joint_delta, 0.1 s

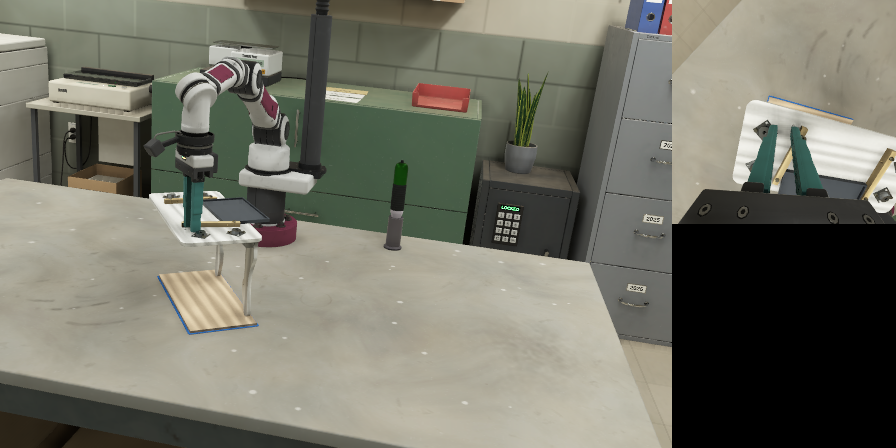R joints 0 53 42 -32 102 -168, 538 3 207, -1 -1 -100, -69 -72 1, 19. Camera 1778 473 669, -94 -15 -32, -19 98 9

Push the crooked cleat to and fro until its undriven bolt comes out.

R499501497501497493509
